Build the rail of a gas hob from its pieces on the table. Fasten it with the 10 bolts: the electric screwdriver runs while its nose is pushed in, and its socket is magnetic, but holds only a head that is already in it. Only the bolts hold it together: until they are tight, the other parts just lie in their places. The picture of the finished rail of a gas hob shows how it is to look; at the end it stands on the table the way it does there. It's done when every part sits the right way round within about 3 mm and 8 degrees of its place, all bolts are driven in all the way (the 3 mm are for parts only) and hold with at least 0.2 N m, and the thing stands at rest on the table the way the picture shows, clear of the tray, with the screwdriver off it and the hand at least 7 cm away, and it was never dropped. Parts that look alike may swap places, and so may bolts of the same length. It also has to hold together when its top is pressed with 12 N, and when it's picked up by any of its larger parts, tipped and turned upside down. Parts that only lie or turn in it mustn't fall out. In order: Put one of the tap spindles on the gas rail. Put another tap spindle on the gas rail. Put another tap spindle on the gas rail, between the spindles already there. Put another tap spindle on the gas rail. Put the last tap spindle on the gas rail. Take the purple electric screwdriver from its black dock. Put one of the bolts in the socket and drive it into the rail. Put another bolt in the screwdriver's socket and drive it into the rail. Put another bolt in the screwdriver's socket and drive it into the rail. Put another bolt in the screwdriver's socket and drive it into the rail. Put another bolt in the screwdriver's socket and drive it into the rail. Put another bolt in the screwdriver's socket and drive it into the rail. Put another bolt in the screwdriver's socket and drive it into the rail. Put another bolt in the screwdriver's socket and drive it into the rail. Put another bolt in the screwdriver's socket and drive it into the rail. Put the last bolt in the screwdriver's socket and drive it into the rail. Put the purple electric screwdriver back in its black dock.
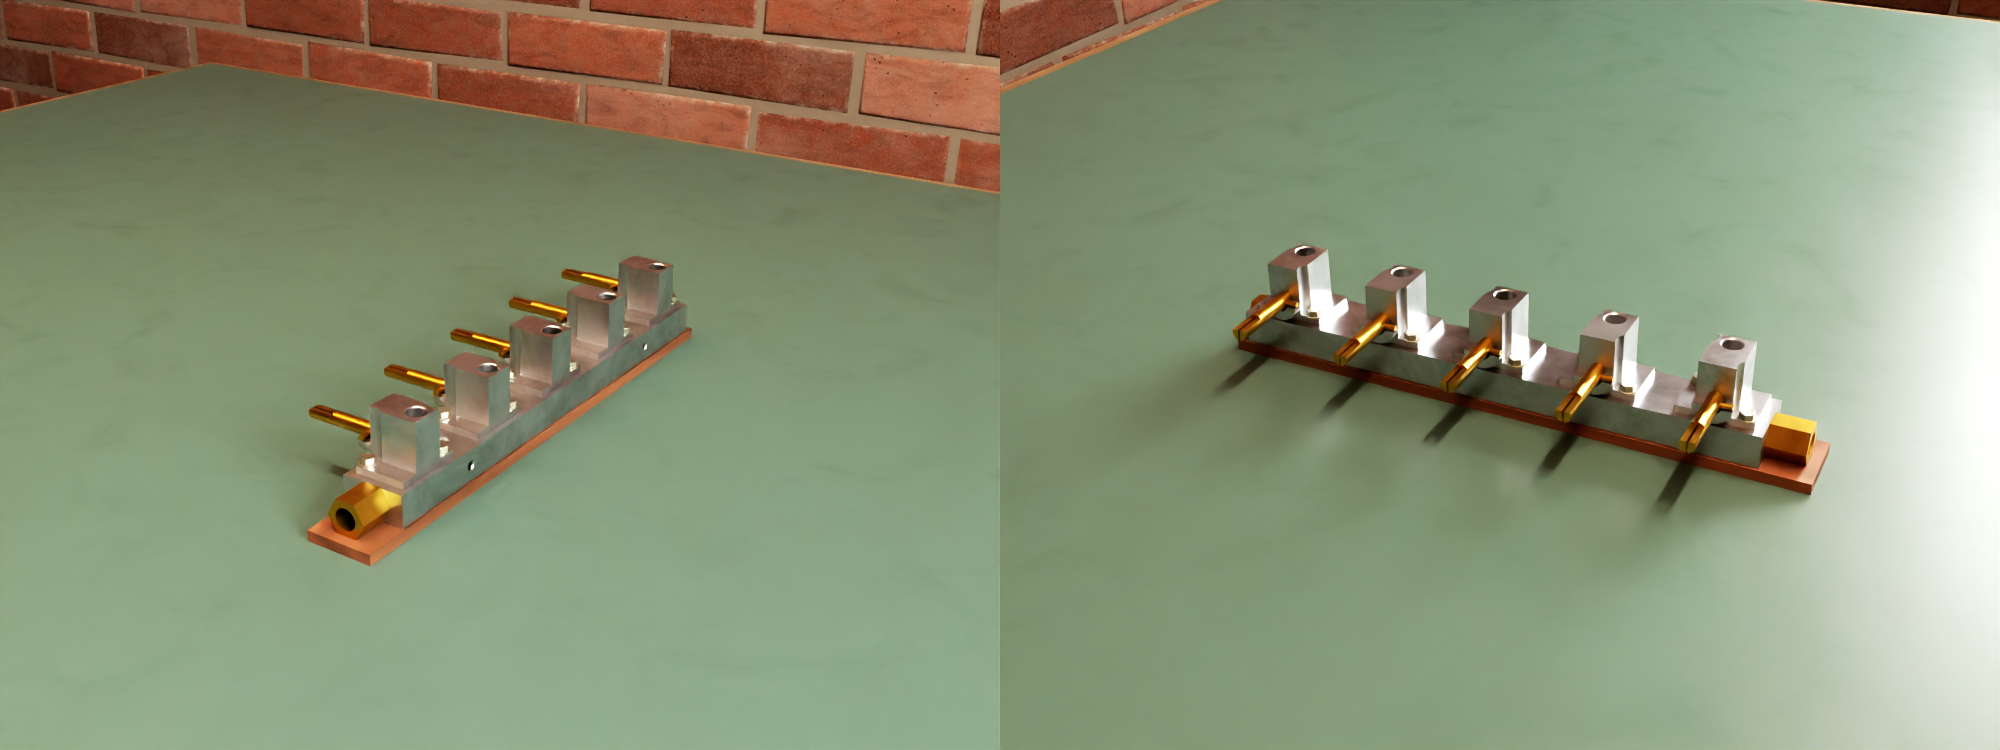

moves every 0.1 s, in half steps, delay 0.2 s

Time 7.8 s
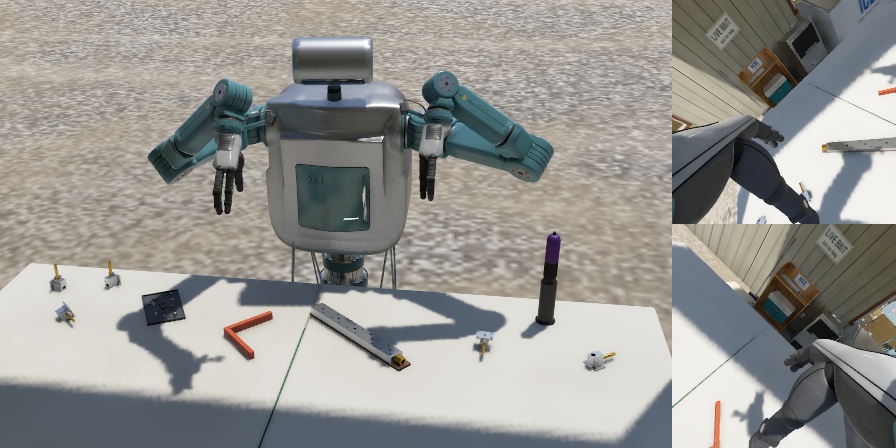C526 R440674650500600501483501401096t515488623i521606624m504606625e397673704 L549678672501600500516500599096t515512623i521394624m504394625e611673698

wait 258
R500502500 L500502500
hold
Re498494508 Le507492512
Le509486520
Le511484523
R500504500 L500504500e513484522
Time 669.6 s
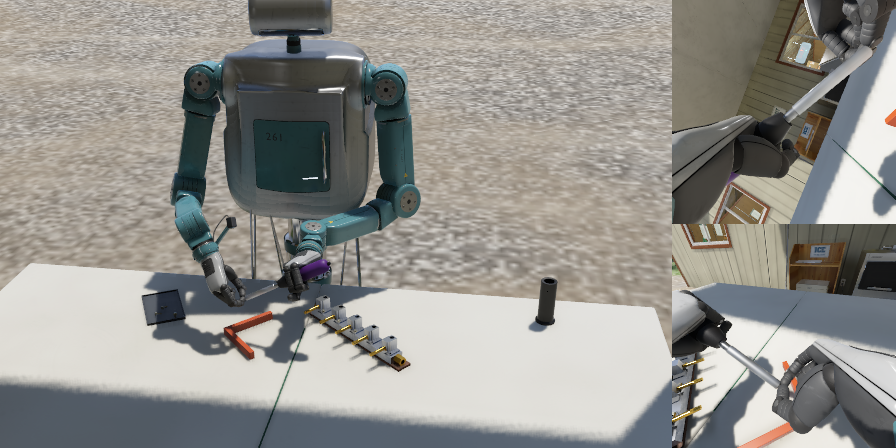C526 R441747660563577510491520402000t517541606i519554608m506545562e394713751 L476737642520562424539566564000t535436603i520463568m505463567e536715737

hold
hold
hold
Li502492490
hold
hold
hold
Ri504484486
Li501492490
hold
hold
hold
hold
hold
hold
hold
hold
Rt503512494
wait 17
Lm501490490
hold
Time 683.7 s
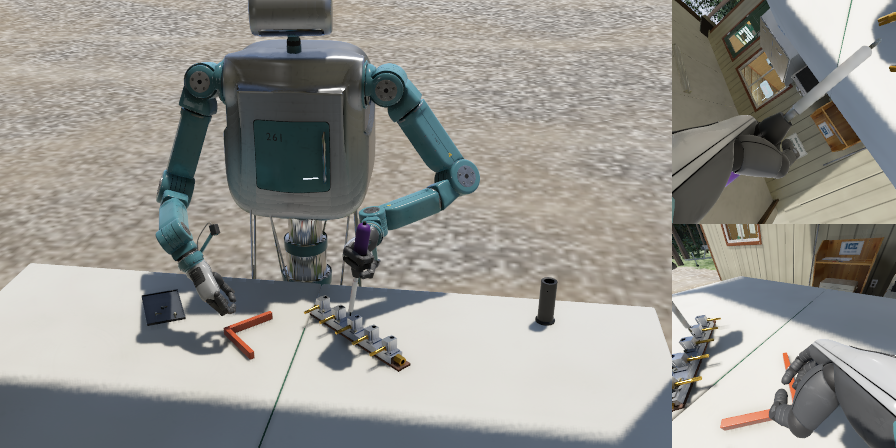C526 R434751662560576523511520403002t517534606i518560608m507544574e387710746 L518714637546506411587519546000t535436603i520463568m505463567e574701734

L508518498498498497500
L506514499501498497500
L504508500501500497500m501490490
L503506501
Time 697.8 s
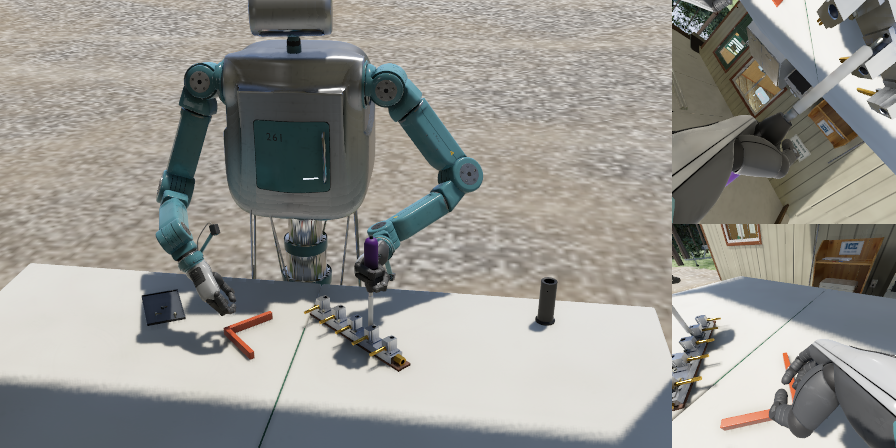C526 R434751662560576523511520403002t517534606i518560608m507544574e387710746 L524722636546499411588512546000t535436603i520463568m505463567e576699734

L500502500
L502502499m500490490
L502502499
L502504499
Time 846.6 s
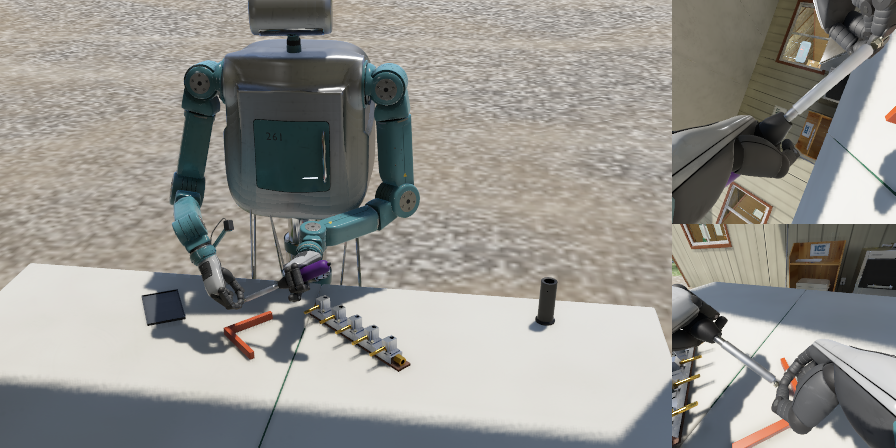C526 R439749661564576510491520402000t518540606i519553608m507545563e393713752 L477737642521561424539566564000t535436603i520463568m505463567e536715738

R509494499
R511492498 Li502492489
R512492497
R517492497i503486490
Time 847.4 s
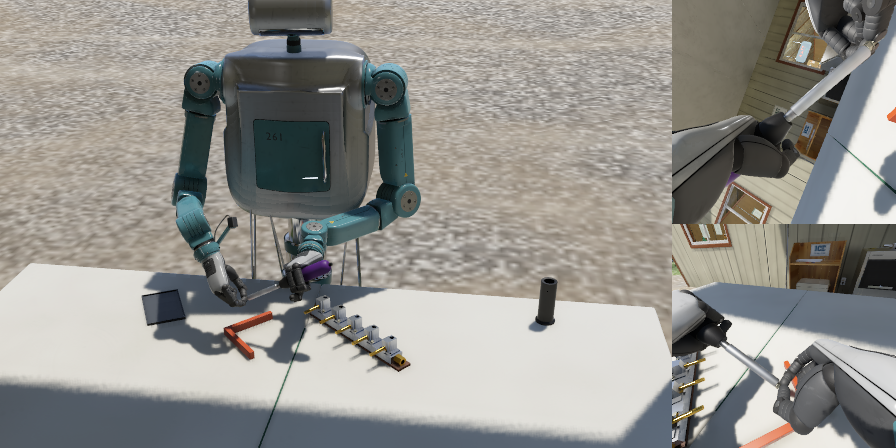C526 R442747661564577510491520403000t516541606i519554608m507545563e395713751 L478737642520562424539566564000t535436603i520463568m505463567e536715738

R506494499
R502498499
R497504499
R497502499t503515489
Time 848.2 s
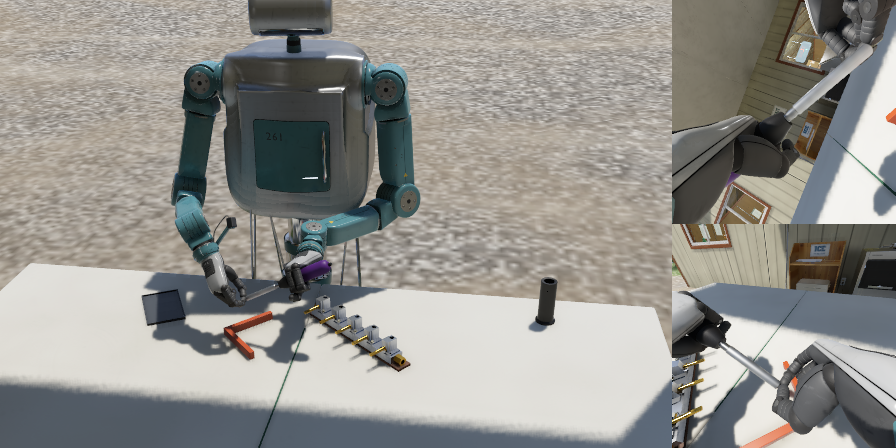C526 R441747660564576510491520402000t517541606i519554608m507545563e394713751 L477737642520562424539566564000t535436603i520463568m505463567e536715738

Lm501490490
hold
hold
hold
hold
hold
hold
hold
Lm500490490
hold
hold
hold
hold
hold
Rt504515489
hold
hold
hold
Li502492489
hold
hold
hold
hold
hold
hold
hold
Li501492489
hold
hold
hold
Rt503515490
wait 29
Li502492489
hold
Rt504515490
hold
hold
hold
hold
hold
hold
hold
hold
Li501492489
hold
hold
hold
hold
R504498500t503510494i502490494
Rt500502499i500497499
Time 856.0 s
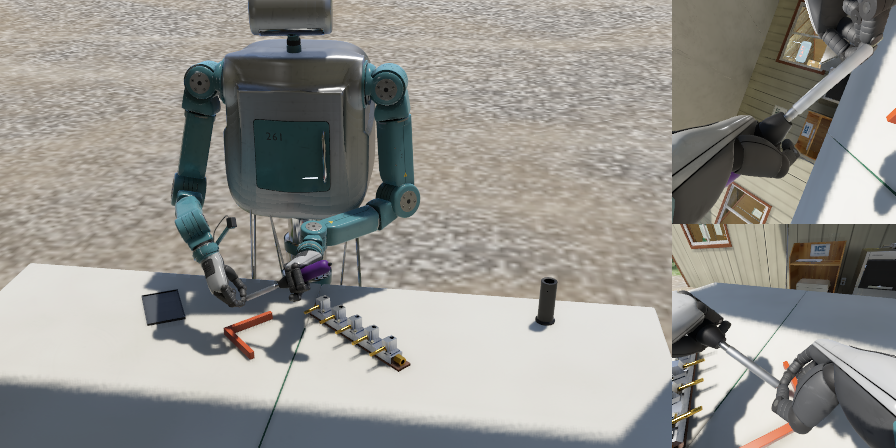C526 R441747660564576510491520402000t518541606i519554608m507545563e394713750 L477737642520562424539566564000t535436603i520463568m505463567e536715738

Rt500499500i500501500
Rt500498500i500502500
Rt500498500i500503500
Rt500497500i500503500
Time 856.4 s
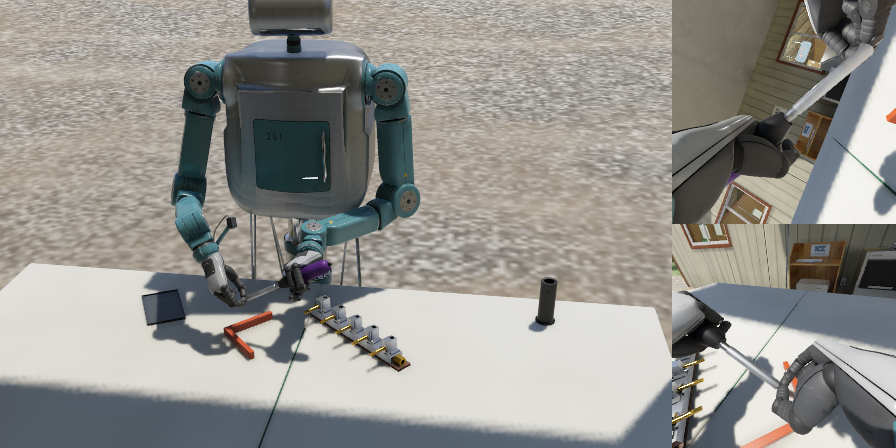C526 R441747660564576510491520402000t517540606i519554608m507545563e394713750 L477737642520561424539566564000t535436603i520463568m505463567e536715738

Rt501494500i500506500m500499503
Rt501496500m500499506
Ri499504499
Ri500501500m500500506
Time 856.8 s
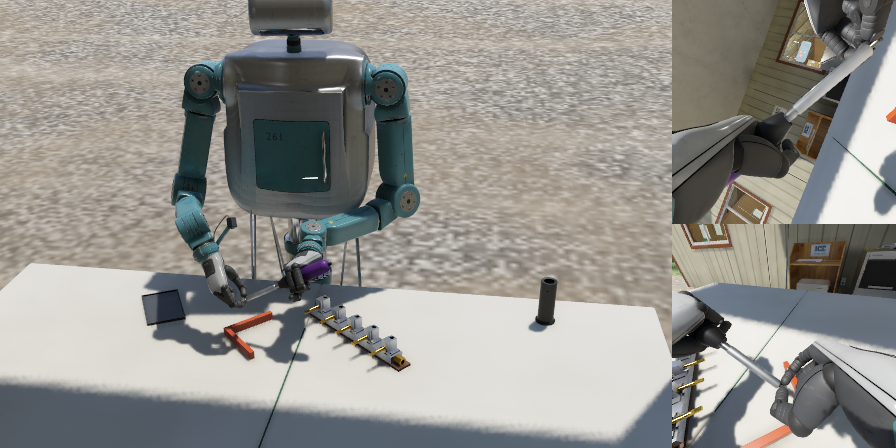C526 R442746660564576510491520402001t518536606i519559608m507544564e394713750 L477737642521561424539566564000t535436603i520463568m505463567e536715738

R497504502i500499500m500500506
R484510505
R472518507m499500503 L502498499
R469520507t500503500i500498499m500500501 L508494498499500498500
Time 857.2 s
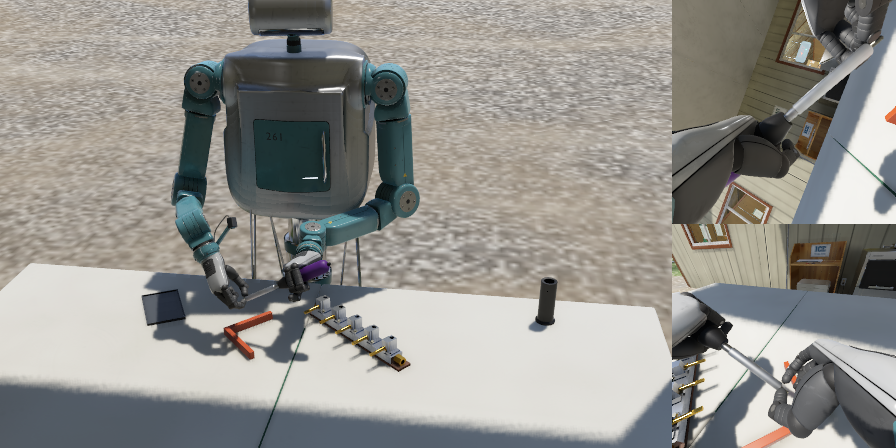C526 R441747660564576510491520402003t518534606i518561608m507544572e395713750 L477737642521561424539566564000t535436603i520463568m505463567e535715738

R474518506t500505498i500496498m500500497 L522488494500500496500e521498492
R486510504t500506497i501494497 L542482485497502488500
Rt500498501i500501501m500499500 L559476474494504478500
Rm500500502 L566472470493504469500
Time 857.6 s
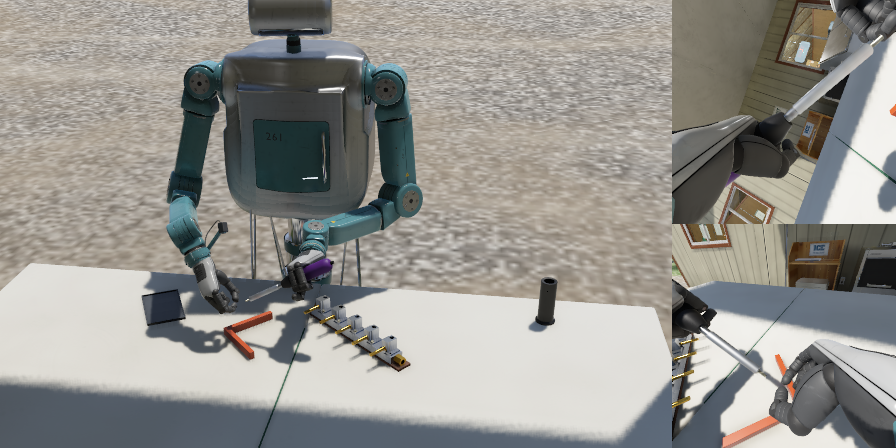C526 R435751662564576510491520402000t518538605i519558607m507544572e391713753 L480736641523560423541566563000t535436603i520463568m505463567e538715737

Ri499503502 L568470469492506463500
R498500501m500500502 L570468466491506461500
L574468464488504460500
L571470463488504460500
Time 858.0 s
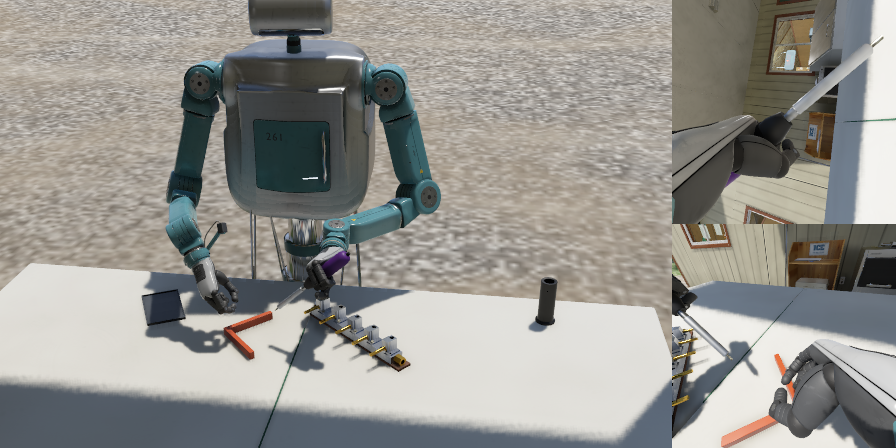C526 R435751662564576510491520402001t518535606i518559608m507544573e391713753 L495729634533548419559557557000t535436603i520463568m505463567e549713734

L569472464489504462500e558468473
L569474464490502464500
L570474466490502464500
L573474466489502462500
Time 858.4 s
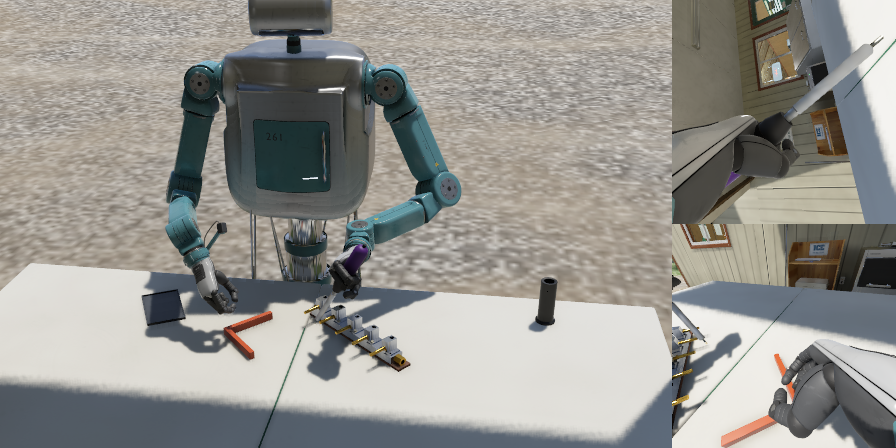C526 R435751662564576510491520402002t518535607i518559608m507543574e391713753 L510722626542529414575542551000t535436603i520463568m505463567e561707729

L576472464488502460500
L570478466490502464500
L559488470492500470500
L537502480494500482500
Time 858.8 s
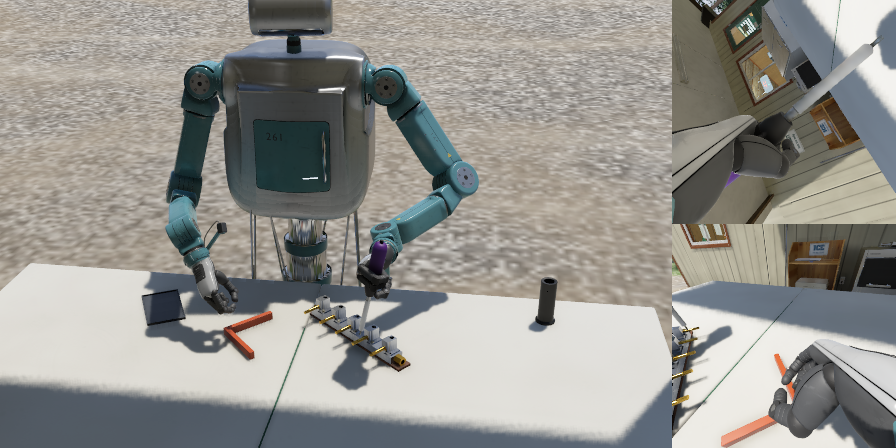C526 R435751662564576510491520402002t518535607i518559608m507543574e391713753 L526716618546509412585523546000t535436603i520463568m505463567e572700725

R500500500 L520514491498500492500
L512516497500500496500
L509512499501500497500i502492490
L504508500
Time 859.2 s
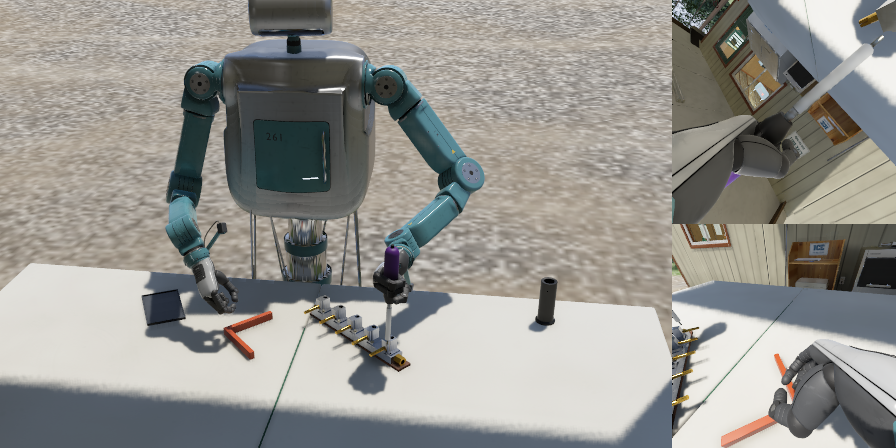C526 R435751662564576510491520402002t518535607i518559608m507543574e391713753 L534717615546499411588514546000t535436603i520463568m505463567e575697724

L503506501502500499500
hold
hold
L500500500
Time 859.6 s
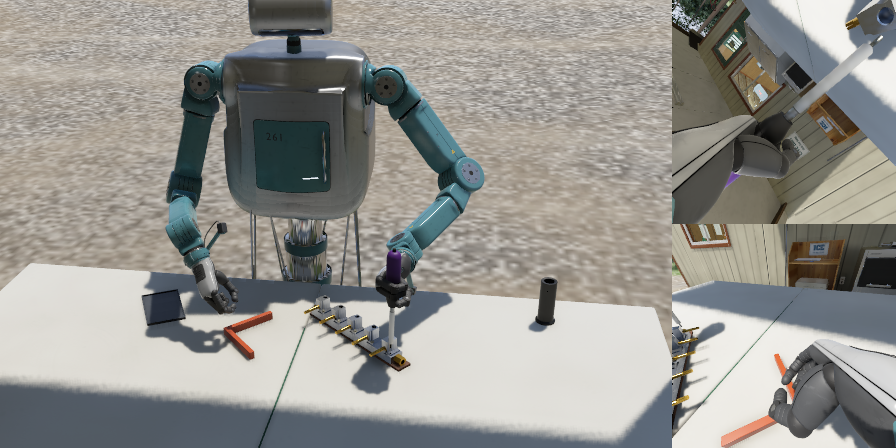C526 R435751662564576510491520402002t518535607i518559608m507543574e391713753 L535718614546498411588513545000t535436603i520463569m505463567e575697724

hold
hold
Li501492489
hold
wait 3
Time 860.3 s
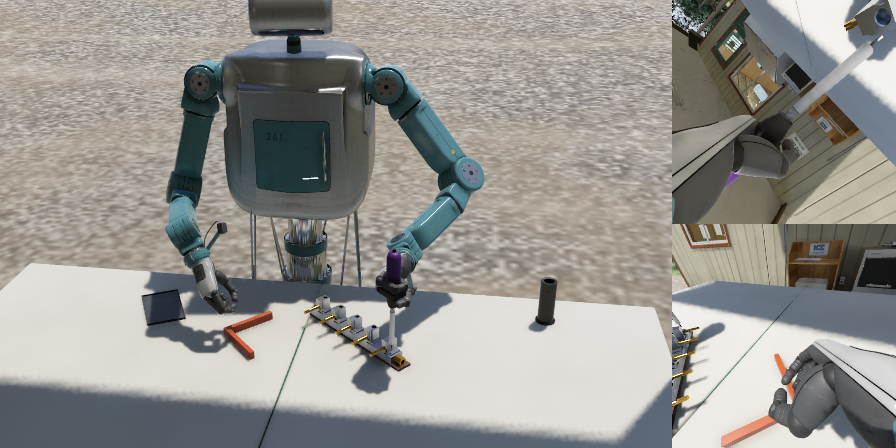C526 R435751662564576510491520402002t518535607i518559608m507543574e391713753 L535718614546498411588513545000t535436603i520463568m505463567e575697724

hold
hold
L500498500500500500500
hold
L500500500
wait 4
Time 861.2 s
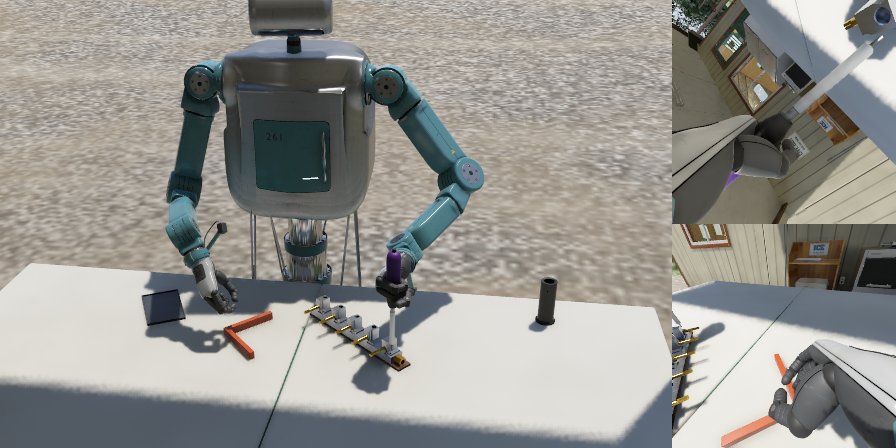C526 R435751662564576510491520402002t518535607i518559608m507543574e391713753 L535718614546498411588512545000t535436603i520463568m505463567e575697724

hold
hold
hold
hold
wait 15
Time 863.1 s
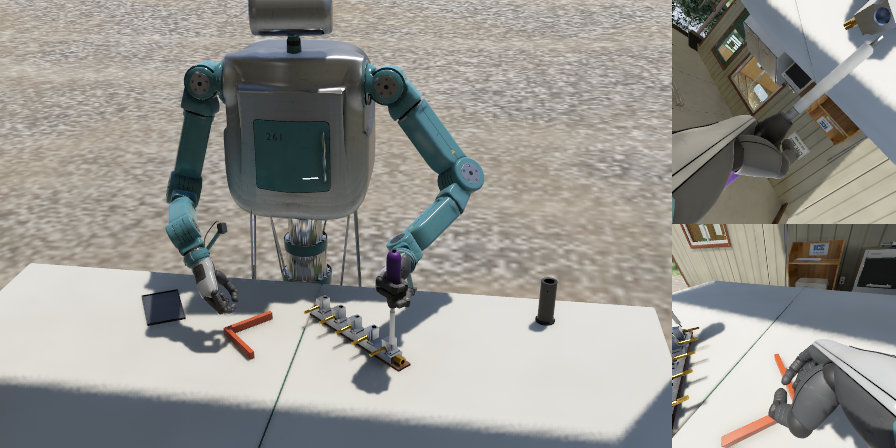C526 R435751662564576510491520402002t518535607i518559608m507543574e391713753 L535718614546498411588512545000t535436603i520463568m505463567e575697724

hold
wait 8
L498502501
L498506504
L496510505
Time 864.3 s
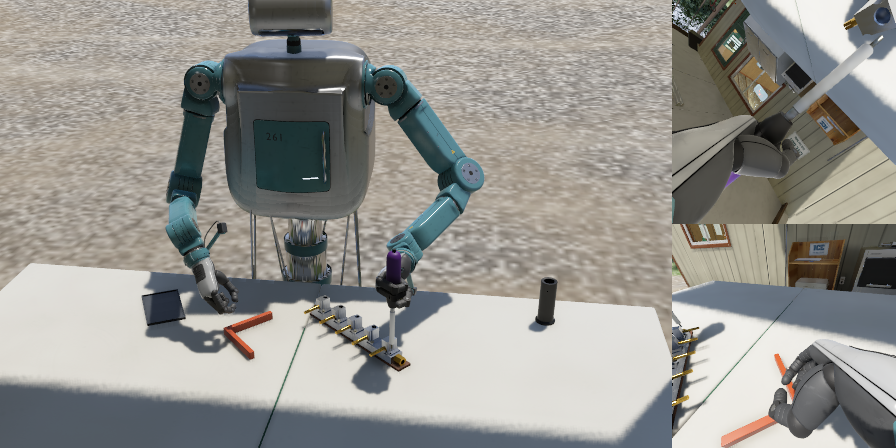C526 R435751662564576510491520402002t518535607i518559608m507543574e391713753 L535718614546498411588512545000t535436603i520463568m505463567e575697724

L498510504
L498508501
L498506501
L498506501
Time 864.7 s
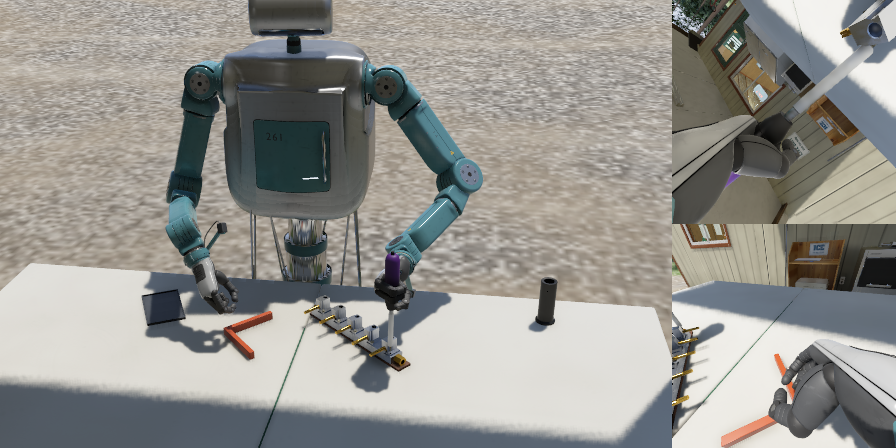C526 R435751662564576510491520402002t518535607i518559608m507543574e391713753 L534721615546498411588512545000t535436603i520463568m505463567e574697724

L501506502
hold
L500502500
L500502500i501492488
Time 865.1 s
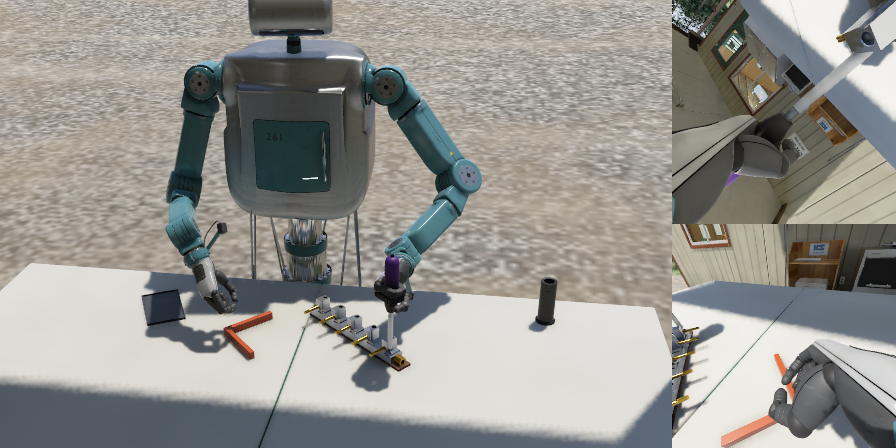C526 R435751662564576510491520402002t518535607i518559608m507543574e391713753 L534722615546498411588513545000t535436603i520463568m505463567e573698724

L500502500
L502502499
L502502499
L501502502
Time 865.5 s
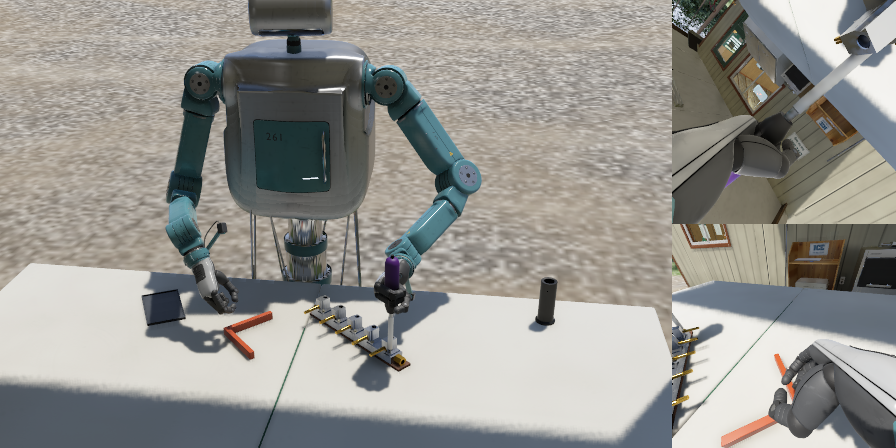C526 R435751662564576510491520402002t518535607i518559608m507543574e391713753 L534723615546498411588512545000t535436603i520463568m505463567e573698724

L499504503
L500506500i501492489
L500504500
L500504500
